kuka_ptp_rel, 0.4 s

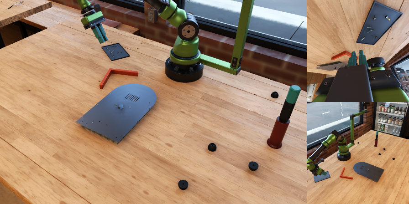R joints 52 48 -40 82 -8 113 -44, 112 -375 97, 1 52 -86, -100 2 0, 11. Camera 968 527 720, -63 -45 -63, -58 81 0

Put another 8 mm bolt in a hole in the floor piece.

PTP_REL {A1 4.05, A2 8.02, A3 -8.22, A4 -6.14, A5 10.45, A6 -5.84, A7 -5.26}
